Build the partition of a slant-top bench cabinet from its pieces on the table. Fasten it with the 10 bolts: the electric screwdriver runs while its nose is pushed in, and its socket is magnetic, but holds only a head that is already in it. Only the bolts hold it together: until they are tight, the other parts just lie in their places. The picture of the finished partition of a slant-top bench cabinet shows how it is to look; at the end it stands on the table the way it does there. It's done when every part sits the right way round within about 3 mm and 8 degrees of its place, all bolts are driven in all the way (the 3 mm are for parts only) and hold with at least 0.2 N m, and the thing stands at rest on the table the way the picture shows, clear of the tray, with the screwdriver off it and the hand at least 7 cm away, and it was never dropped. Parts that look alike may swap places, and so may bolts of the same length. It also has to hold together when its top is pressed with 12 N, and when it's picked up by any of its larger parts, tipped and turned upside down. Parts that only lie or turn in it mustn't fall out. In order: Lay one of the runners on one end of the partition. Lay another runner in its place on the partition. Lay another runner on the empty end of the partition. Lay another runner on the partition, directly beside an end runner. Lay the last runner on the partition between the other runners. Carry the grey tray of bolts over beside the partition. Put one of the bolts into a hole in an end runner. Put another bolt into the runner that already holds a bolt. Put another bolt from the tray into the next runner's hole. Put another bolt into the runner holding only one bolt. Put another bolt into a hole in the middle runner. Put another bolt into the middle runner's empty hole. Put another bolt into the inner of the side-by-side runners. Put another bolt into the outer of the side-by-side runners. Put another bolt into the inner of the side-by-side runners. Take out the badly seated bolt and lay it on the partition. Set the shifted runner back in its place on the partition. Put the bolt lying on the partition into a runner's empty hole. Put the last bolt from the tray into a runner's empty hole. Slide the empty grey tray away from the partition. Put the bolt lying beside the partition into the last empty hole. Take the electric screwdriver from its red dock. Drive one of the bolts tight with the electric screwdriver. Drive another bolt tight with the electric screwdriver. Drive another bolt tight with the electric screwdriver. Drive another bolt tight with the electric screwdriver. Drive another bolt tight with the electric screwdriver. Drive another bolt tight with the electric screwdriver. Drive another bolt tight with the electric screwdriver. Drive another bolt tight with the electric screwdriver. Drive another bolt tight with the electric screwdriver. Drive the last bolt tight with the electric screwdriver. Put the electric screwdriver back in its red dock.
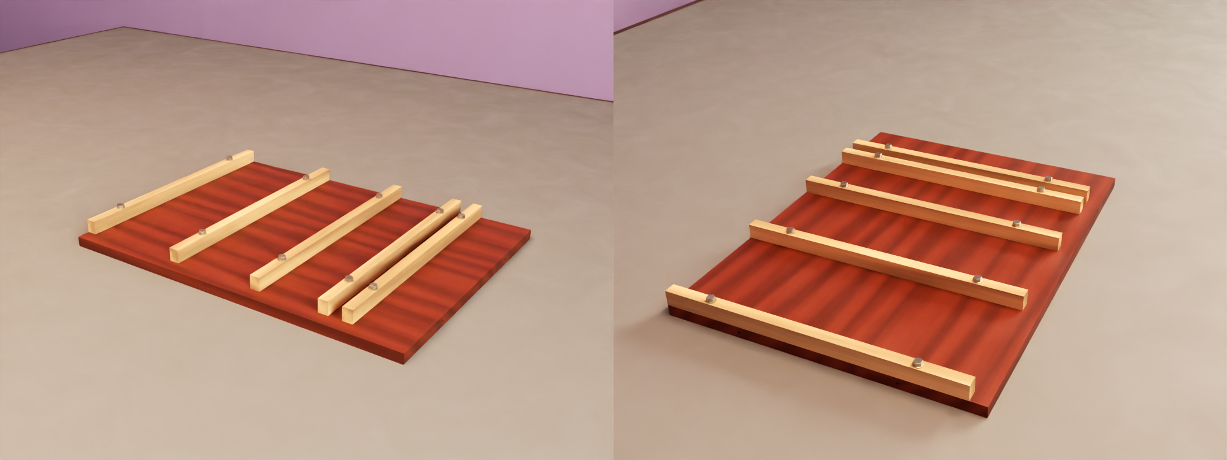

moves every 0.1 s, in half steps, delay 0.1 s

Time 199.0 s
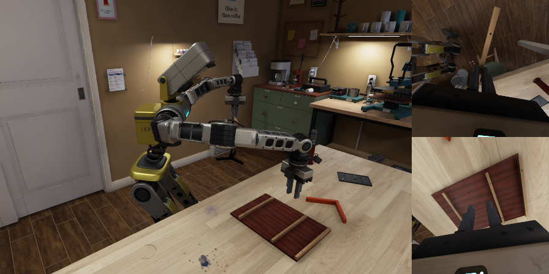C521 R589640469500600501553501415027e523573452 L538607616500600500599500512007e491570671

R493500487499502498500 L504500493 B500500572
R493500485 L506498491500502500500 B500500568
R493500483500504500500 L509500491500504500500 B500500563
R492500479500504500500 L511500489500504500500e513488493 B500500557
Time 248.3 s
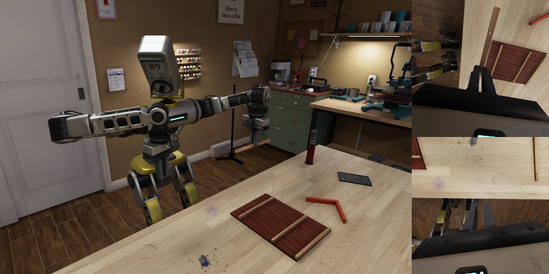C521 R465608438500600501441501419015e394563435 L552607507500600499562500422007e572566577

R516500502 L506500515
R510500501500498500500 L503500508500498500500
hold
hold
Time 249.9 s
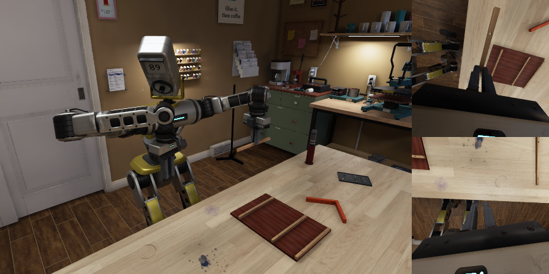C521 R468607439500600500443500418015e396562435 L554607510500600500564500423007e572566579

E575534
E599545
E605548
E589541
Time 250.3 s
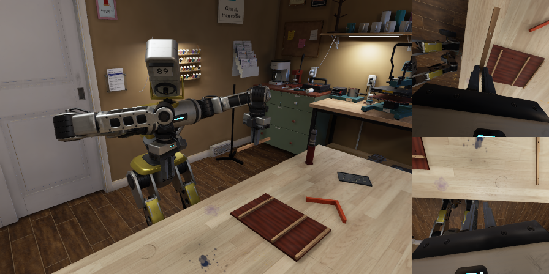C521 R468607439500600500443500418015e396562435 L554607510500600500564500423007e572566579

E557526
hold
hold
hold
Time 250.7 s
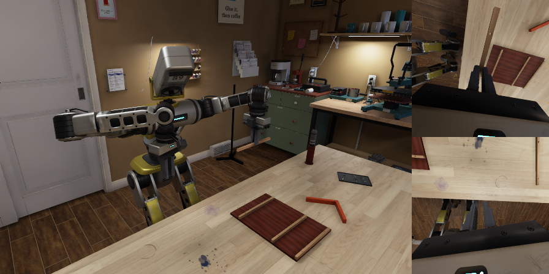C521 R468607439500600500443500418015e396562434 L554607510500600500564500423007e572566579

hold
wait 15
L500504496
L499514488
L499530473
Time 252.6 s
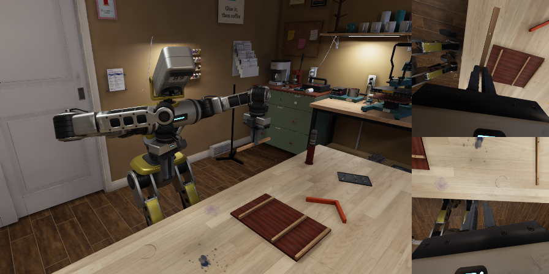C521 R468607439500600500443500418015e396562434 L554608510500600500564500423007e572567578

L501548456
L502564444
L503576437500502500500
L504580434
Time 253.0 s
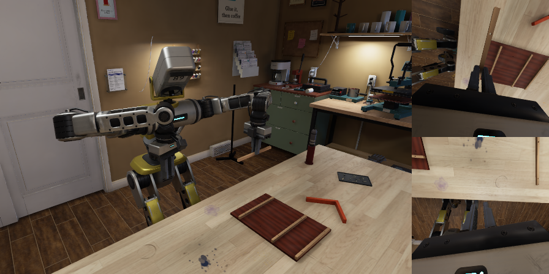C521 R468607439500600500443500418015e396562434 L554620500500600500564501423007e573571567

L506580435
L506578435499502497500
L507576433e486526436
L506576435
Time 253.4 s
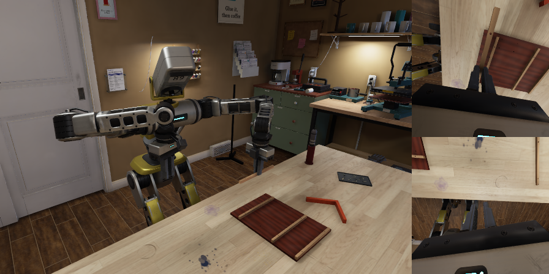C521 R468607439500600500443500418015e396562435 L555635487500600501563501423007e572576557

L503576442
L501568454
L503556470
L503542484
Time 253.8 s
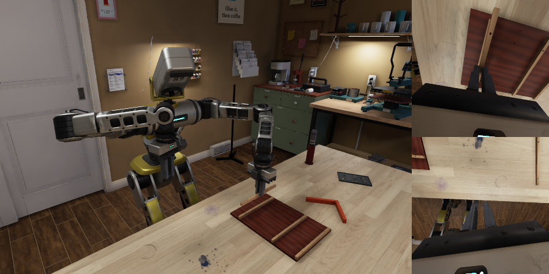C521 R468607439500600500443500418015e396562435 L555653474500600501563500422007e567585543

L503526493
L502512496
hold
hold
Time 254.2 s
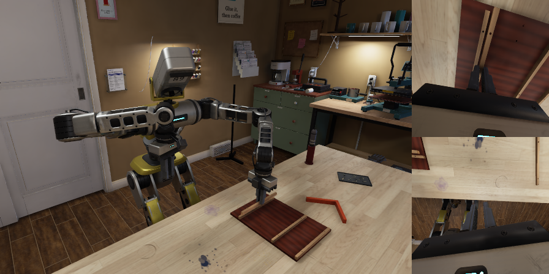C521 R468607439500600500443500418015e396562435 L556658472501600500563500422007e567587542

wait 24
L502502501
L504506497
L506512496
L506518496499502502500
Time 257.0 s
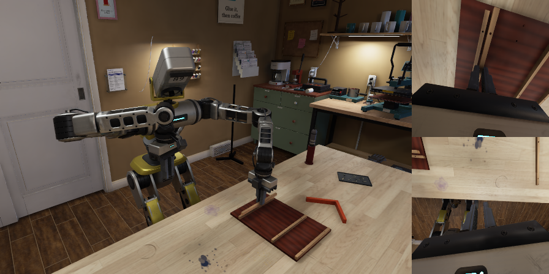C521 R468607439500600500443500418015e396562435 L556658472501600500563500422007e566587541

L506520496
L504522497
L501522498
L500518500
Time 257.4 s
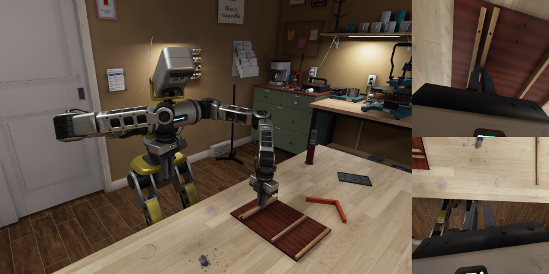C521 R468607439500600500443500418015e396562435 L557662471500600500562500422007e566589541

L498510499
L498508499
L500508500
L500508500
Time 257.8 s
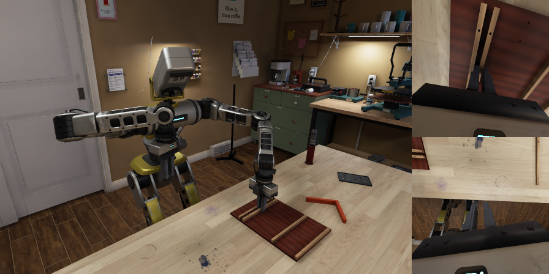C521 R468607439500600500443500418015e396562435 L557665471500600500563500422007e566591540

hold
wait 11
L500508500500500500514
L500508500500500500504
hold
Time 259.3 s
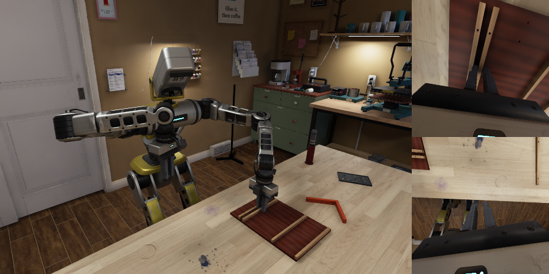C521 R468607439500600500443500418015e396562435 L558665471500600499563499422018e565591540

hold
L500500500
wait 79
R499502497 L501498498
R496508489 L501492498
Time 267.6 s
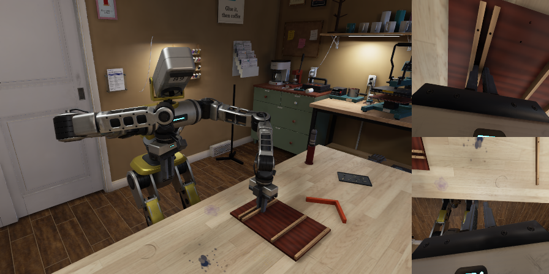C521 R468607439500600500443500418015e396562435 L557666471500600500563500422011e565591540

R493516477500498500505 L500480500
R489526457500496500500 L498466504
R483534441500494500500 L498454508
R484544431500494500500 L501440518
